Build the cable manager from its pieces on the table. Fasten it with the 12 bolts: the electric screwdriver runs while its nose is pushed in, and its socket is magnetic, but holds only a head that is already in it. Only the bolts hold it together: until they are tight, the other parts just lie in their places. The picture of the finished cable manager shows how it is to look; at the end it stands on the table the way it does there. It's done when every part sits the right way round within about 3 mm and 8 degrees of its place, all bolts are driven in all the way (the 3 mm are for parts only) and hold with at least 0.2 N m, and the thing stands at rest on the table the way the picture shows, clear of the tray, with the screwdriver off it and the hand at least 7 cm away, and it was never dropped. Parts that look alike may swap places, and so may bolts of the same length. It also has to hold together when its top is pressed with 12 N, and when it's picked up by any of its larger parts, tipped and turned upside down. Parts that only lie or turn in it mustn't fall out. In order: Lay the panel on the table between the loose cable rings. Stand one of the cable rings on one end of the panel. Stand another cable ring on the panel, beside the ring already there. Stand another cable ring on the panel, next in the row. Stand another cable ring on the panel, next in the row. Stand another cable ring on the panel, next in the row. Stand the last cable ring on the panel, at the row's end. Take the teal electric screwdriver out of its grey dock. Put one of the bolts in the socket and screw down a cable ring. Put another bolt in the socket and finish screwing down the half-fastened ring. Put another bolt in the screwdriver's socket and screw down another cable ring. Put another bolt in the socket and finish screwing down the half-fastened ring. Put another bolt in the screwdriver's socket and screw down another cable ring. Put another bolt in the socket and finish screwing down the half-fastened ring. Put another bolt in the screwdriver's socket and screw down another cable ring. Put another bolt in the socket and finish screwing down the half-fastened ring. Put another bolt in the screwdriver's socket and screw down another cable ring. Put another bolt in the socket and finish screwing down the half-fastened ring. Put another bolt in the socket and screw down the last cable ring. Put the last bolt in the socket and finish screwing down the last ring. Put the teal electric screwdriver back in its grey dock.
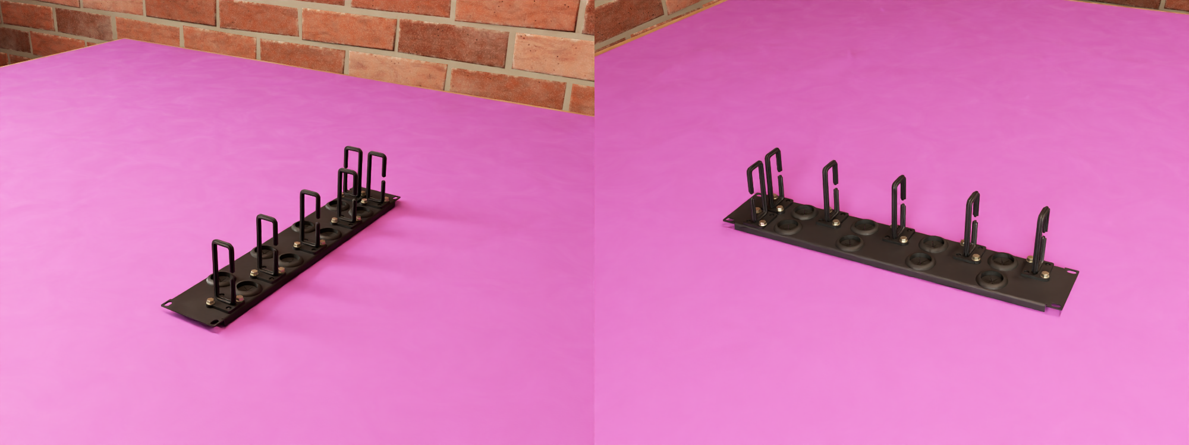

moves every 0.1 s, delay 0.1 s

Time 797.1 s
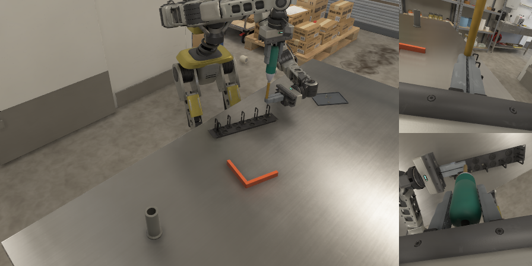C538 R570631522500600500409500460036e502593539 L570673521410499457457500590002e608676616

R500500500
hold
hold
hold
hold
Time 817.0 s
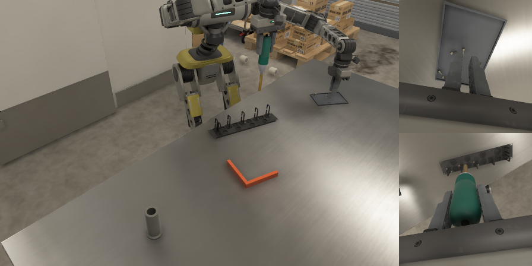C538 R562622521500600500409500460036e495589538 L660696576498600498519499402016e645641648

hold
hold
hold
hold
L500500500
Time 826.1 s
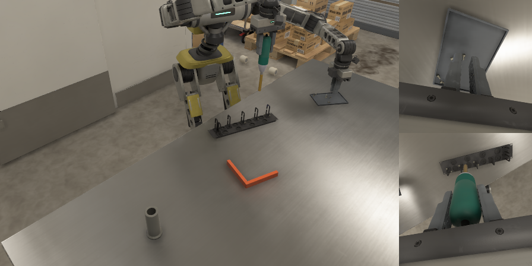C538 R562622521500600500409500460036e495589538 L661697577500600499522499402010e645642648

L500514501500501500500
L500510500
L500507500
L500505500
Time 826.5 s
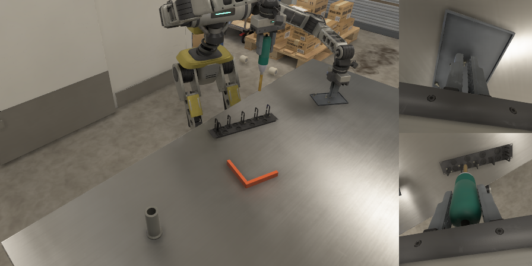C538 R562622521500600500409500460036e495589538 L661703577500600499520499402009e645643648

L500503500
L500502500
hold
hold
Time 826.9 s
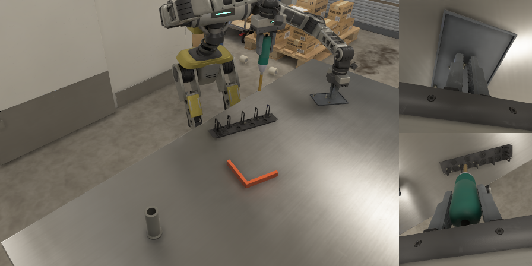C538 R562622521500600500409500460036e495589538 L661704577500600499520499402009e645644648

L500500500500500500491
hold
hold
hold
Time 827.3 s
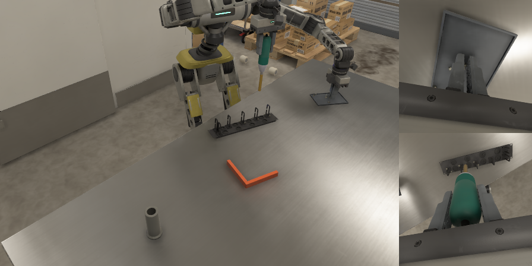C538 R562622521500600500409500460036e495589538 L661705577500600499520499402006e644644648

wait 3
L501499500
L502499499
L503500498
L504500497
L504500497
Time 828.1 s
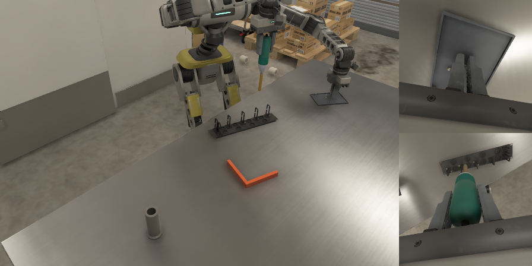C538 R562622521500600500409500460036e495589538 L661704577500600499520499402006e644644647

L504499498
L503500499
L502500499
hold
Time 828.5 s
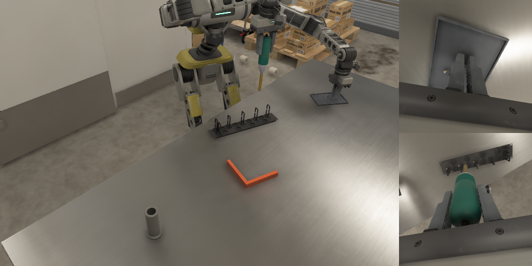C538 R562622521500600500409500460036e495589538 L663704576500600499520499402006e644644645

L500500500500500500514
L500500500500500500504
L499500500
L498500499
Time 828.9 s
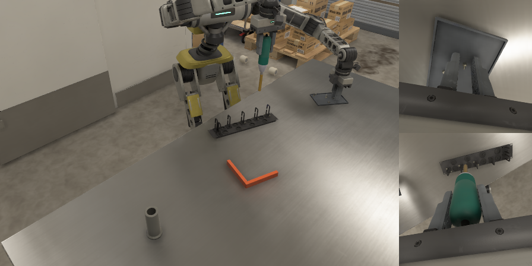C538 R562622521500600500409500460036e495589538 L663704575500600499520499402010e644644645

L497501499
L495501499
L493501499
L492500499
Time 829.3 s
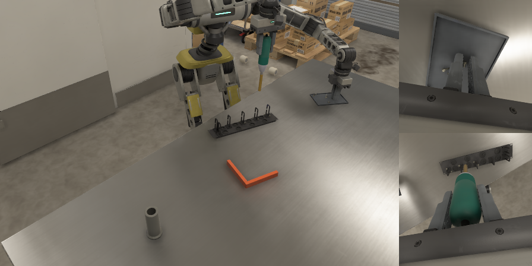C538 R562622521500600500409500460036e495589538 L662705575500600499520499402010e644645645

L493500499
L495500499
L496500500
L498500500
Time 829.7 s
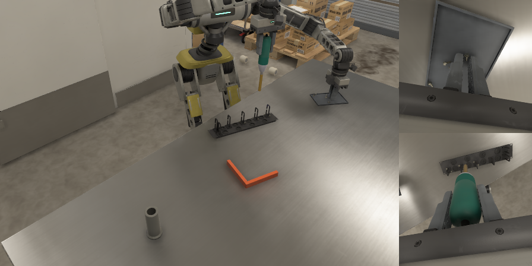C538 R562622521500600500409500460036e495589538 L659705574500600499520499402010e644645645

hold
hold
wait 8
L500500500500500500503
L500500500500500500503
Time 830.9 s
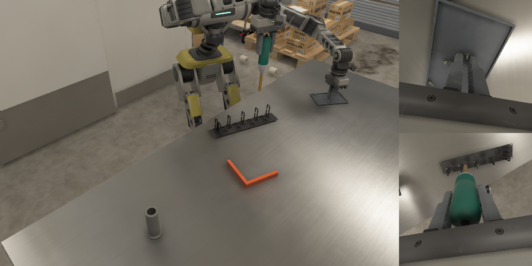C538 R562622521500600500409500460036e495589538 L659705574500600499520499402010e644645645

L500500500500500500497
L500501500
hold
L501501500
hold
R500499500
L501501500500500500494
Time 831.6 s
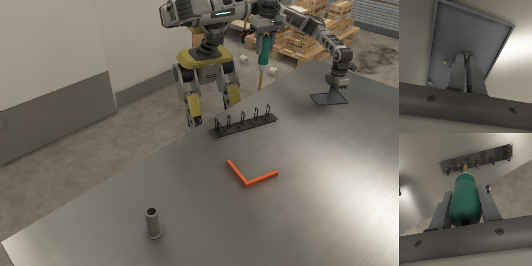C538 R562622521500600500409500460036e495589538 L659705574500600499520499402006e644645645

hold
hold
hold
hold
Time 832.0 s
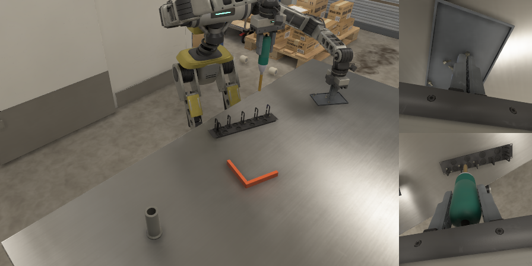C538 R562622521500600500409500460036e495589538 L659705574500600499520500402002e644645645

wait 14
L500501500500500500515
L500501500500500500506
L500501501
L500500500
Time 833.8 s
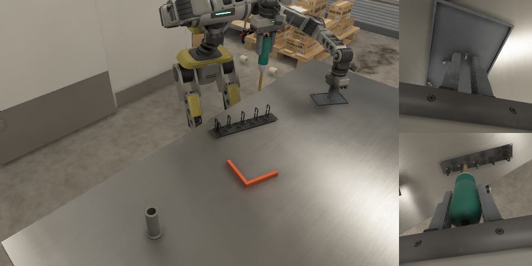C538 R562622520500600500409500460036e495589538 L659705574500600500520500402016e644645645

L501499500
L502499500
L502499501
L501501501
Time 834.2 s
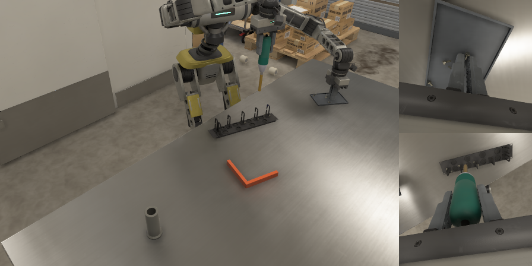C538 R562622520500600500409500460036e495589538 L659705574500600500520500402006e644645645

hold
hold
L500501499500500500494
hold
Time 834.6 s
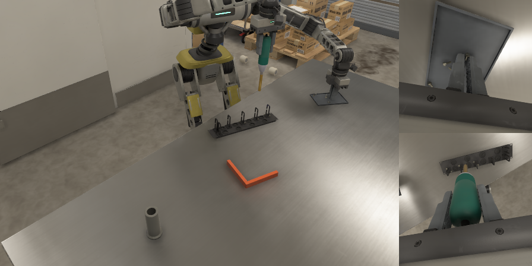C538 R562622521500600500409500460036e495589538 L660705574500600499520500402006e644645645

hold
hold
hold
hold
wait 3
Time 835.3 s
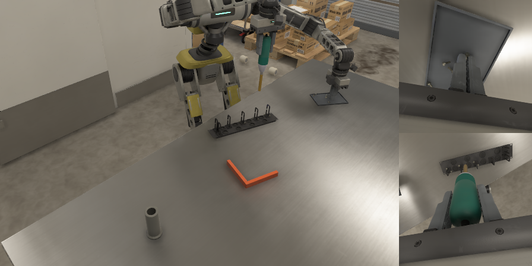C538 R562622521500600500409500460036e495589538 L660705574500600500520500402002e644645645

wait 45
R510504504 L500497500
R523512510 L500493500500501500500
R522512510 L495488497498506502500
R510504505 L486485493497513505500
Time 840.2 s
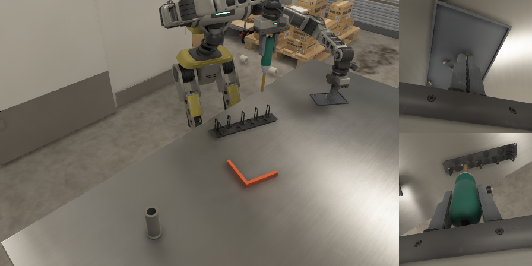C538 R565624522501600500409500460036e499590539 L659704574500600499520500402002e644645645

L475485487494521508500
L466488481491529511500
L462490479489533512500
L461490478487534511500
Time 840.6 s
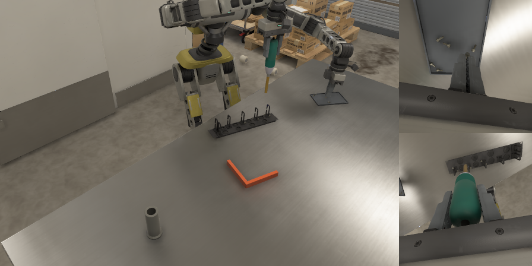C538 R569626524500600500409500460036e501590540 L649698569487599493490491401002e644644644

L461489478484534510500
L463488478482533510500
L462488477481532509500e493512489
L461489477479531508500
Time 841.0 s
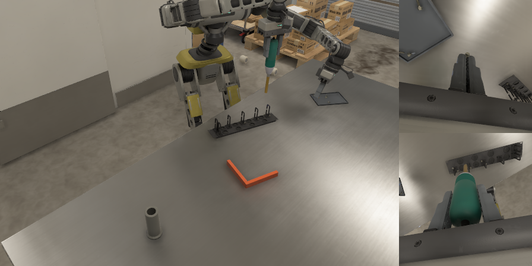C538 R569626524500600500409500460036e501590540 L633693559466592483446466423002e643647640

L461489478477530507500
L462489479476529506500
L463489478474528505500
L465488477472526504500
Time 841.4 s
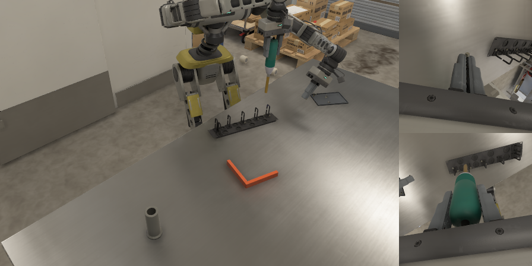C538 R569626524500600500409500460036e501590540 L616688549446580474426440470002e639653635

L465489477471525503500
L464489477470524503500
L463489478469522503500
L461489479468520502500
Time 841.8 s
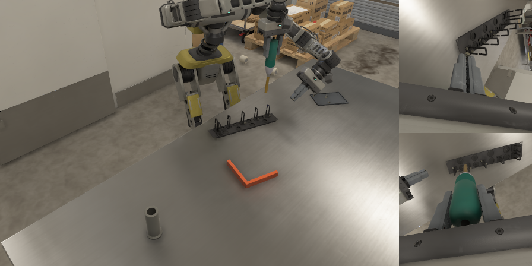C538 R569626524500600500409500460036e501590540 L600683539431564466428436527002e634659629

L462490479466518501500
L465490478465516501500
L466489478465515501500
L465489478465513500500
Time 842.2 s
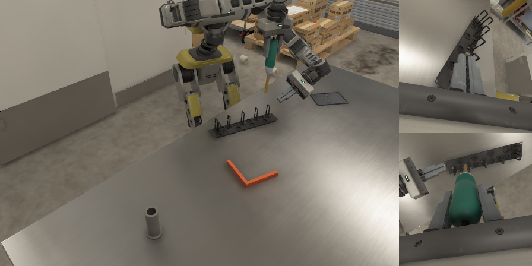C538 R569626524500600500409500460036e501590540 L583678529419543461444460573002e625666622

L469491483471509499500
L479493488479505500500
L490496494488503500500
L496498498495501500500
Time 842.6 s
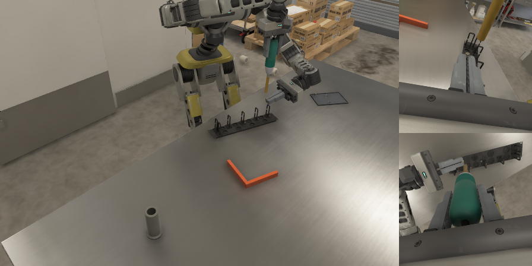C538 R569626524500600500409500460036e501590540 L571674522413525458456496590002e616671616

hold
hold
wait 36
R500500499
R500502498
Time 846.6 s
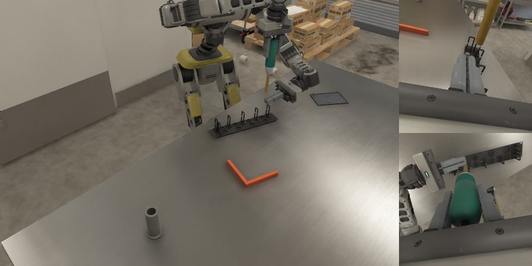C538 R569626524500600500409500460036e501590540 L570674521412523458457500590002e615671616

R500504497
R500506496
R501506496
R501506498
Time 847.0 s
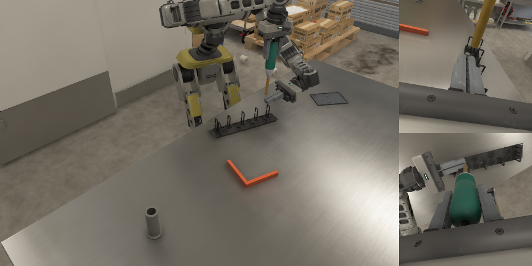C538 R569628522500600500409500460036e501591539 L570674521412523458457500590002e615671616

R502504500
R501502500
R501502500
R500503500
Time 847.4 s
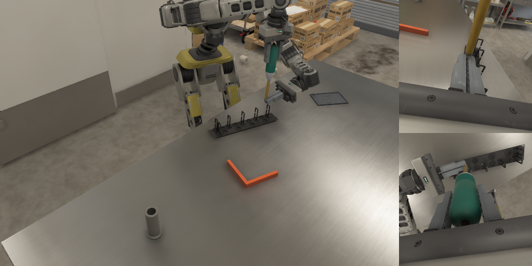C538 R570631522500600500409500460036e502593539 L570674521412523458457500590002e615671616

R500503501
R500503501 L500499500
R500504500
R499504499
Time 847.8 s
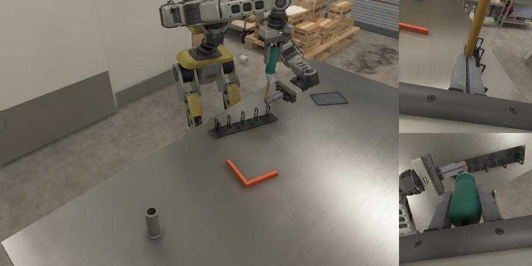C538 R570632522500600499409500460036e501593539 L570674521412524458457500590002e615671616

R499504499 L500497499499500502500
R499504500 L500497499498500504500
L500497499496500508500
R499504500 L499496499493500512500
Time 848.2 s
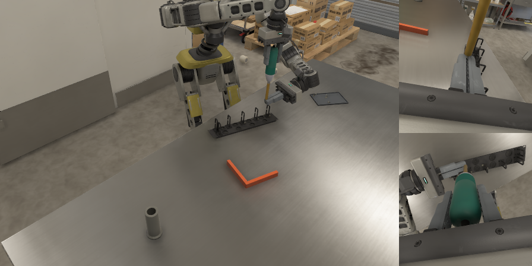C538 R570633521501600499409501460036e501594538 L570675521412522458457500590002e614671616

R500502500 L499497500493500514500
L499497500494500513500
L499498500495500509500
hold
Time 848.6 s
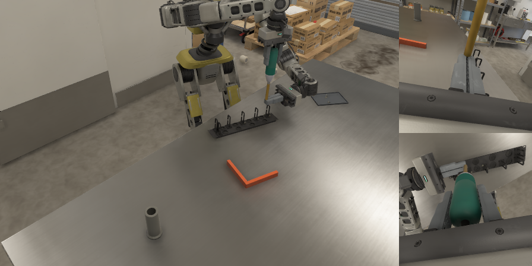C538 R570633521501600500409501460036e501594538 L570674521410505457457500590002e609675616

R499501501 L500498500
R500500501 L500498500500500501500
R500499501
R500498501
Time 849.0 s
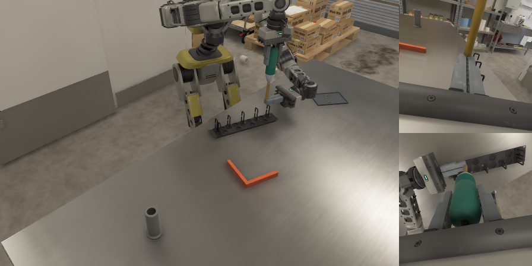C538 R570632521501600499409500460036e501594538 L570674521410499457457500590001e608676616

hold
hold
hold
hold
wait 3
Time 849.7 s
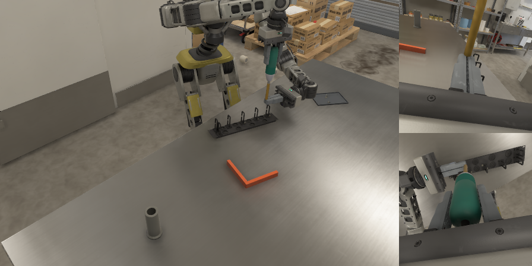C538 R570632522501600499409500460036e501593539 L569674521410498457457500590001e608676616

R499499500
hold
hold
R500499501
hold
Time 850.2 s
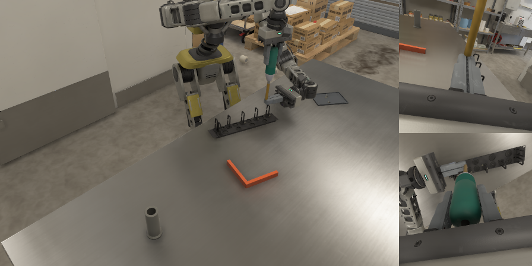C538 R570632521501600499409500460036e501593539 L569674521410498457457500590001e608676616

hold
hold
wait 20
L500500500500500500514
hold
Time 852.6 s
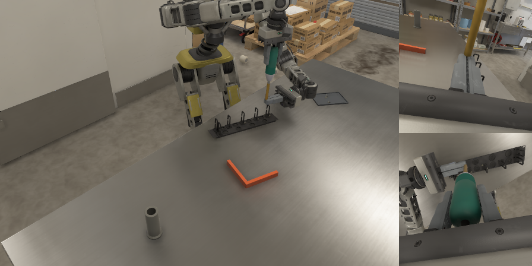C538 R570632522501600499409500460036e501593539 L569674521410498457457500590002e608676616

hold
hold
R500498500 L500500500500500500507
R500496500
R499494500 L501500501
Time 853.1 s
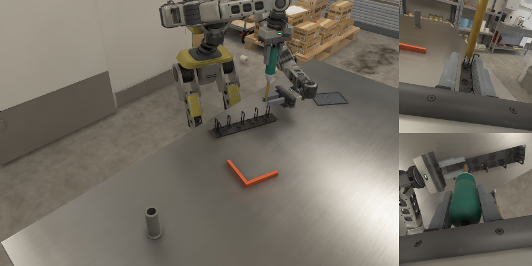C538 R570632522500600500409500460036e501593539 L570674521410498457457500590022e608676616

R496490501 L503499503
R489491500 L505500505501500499497
R478502498 L503501507502500496507e503501506
R467514497 L496504507503500492492
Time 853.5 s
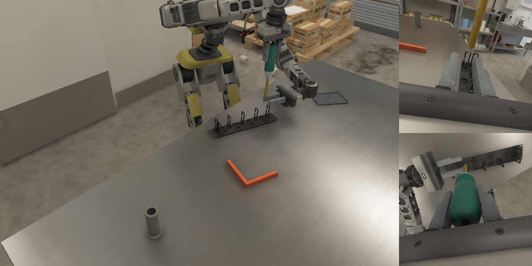C538 R568629522500600500409500460036e499592538 L571674522410499457457500590019e609676617

R459522497500500501500 L483506507506501487500
R458526498e455510489 L472509507508501482496
R459527498 L468510506509501480500
R463526497 L467512504509501481495
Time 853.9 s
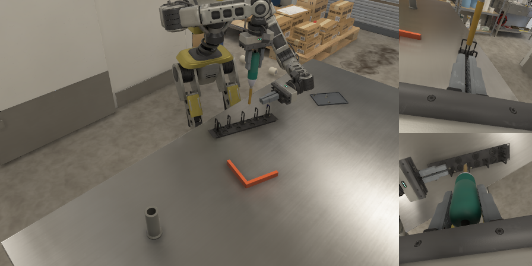C538 R551638520500600499409500459036e481596532 L564676525411519458458500591005e612675619

R472526498 L470515502507501486500
R482526499 L474517501504501491500
R492525499500500501500 L482517499502501495500
R498522499 L489516497
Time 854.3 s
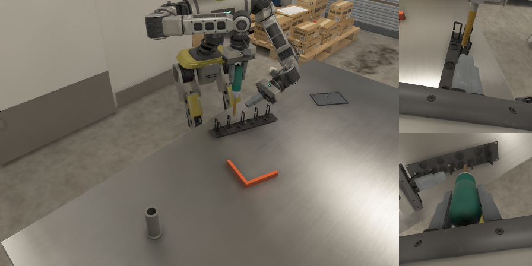C538 R539651520500600499409500460036e468602531 L551683526417542463459500591000e612673616

R500517499 L495514497
R500510500 L498511499
R500504500 L500508500
L501509501
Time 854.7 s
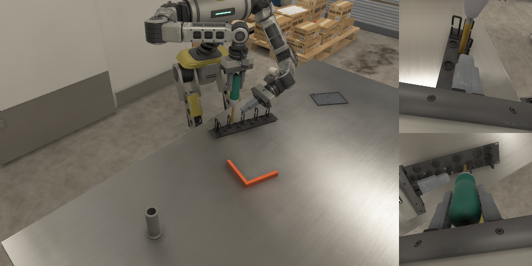C538 R538659519499600499409499460036e467606530 L548688525418543463460501592000e609674615

L502509501
hold
hold
hold
hold
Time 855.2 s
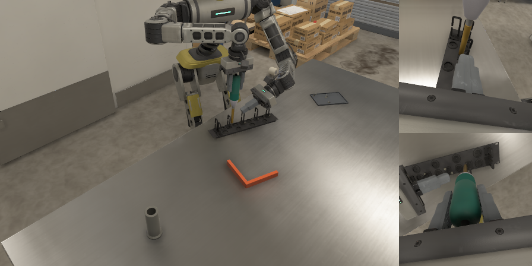C538 R538659519499600499409499460036e467606530 L547688525417542463460501592000e609674615

hold
hold
hold
hold
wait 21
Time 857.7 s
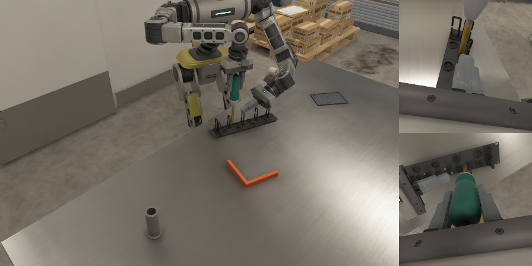C538 R538659519499600499409499460036e467606530 L547688525417542463460501592000e609674615

R500500499
R499501499
R499502498
R499503498
R499503498
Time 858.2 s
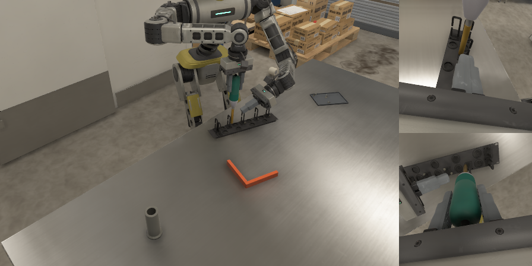C538 R538660519499600499409499460036e467606530 L547688525417542463460501592000e609674615

R499503499
R500502499
R501502500
R501502500
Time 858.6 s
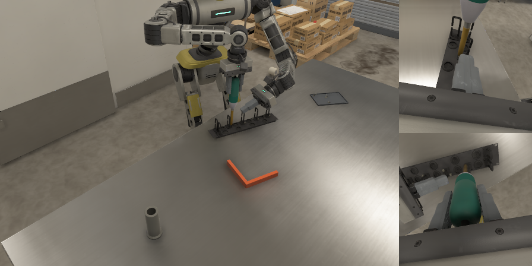C538 R537661518499600499409499460036e467607530 L547688525417542463460501592000e609674615

R501502500
R501501500
R501501500
R500501501
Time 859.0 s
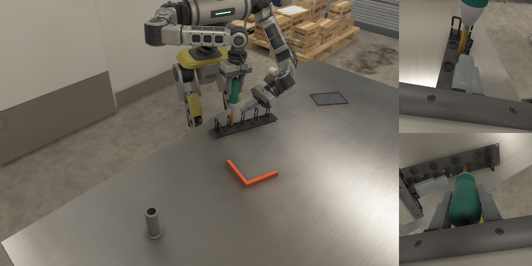C538 R538662519499600499409499460036e467608530 L547688525417542463460501592000e609674615

R500501500
hold
hold
hold
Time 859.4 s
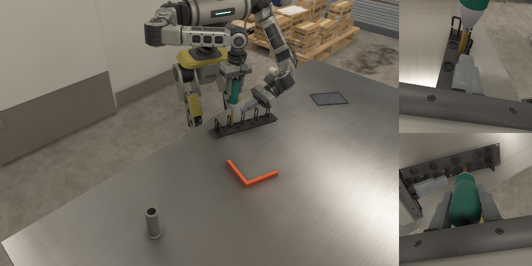C538 R538663519499600499409499460036e467608530 L547688525417542463460501592000e609674615

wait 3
R500500500
R500502500
R500504499
R500504499
R500506499
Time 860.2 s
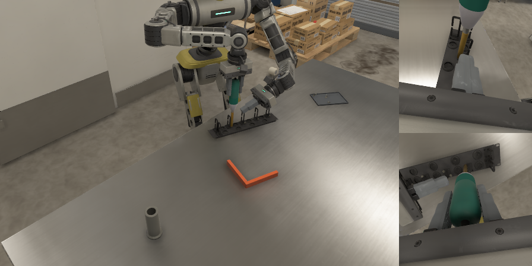C538 R538663519499600499409499460036e467608530 L547688525417542463460501591000e609674615

R500507500
R500507500
hold
R500506499
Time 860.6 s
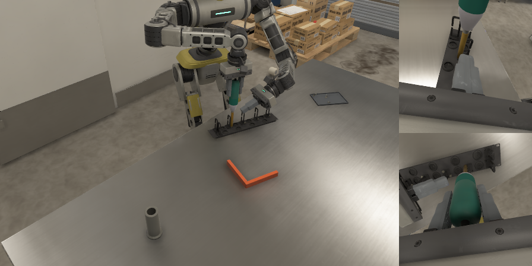C538 R538664519499600499409499460036e467608530 L547688525417542463460501591000e609674615

hold
hold
hold
hold
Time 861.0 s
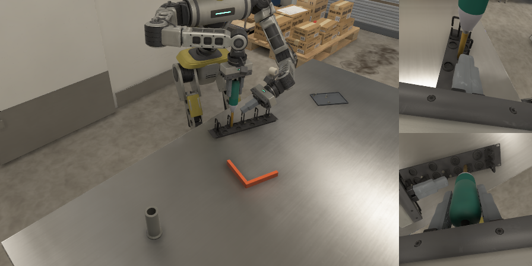C538 R538664519499600499409499460036e467609530 L547688525417542463460501591000e609674615

hold
hold
hold
hold
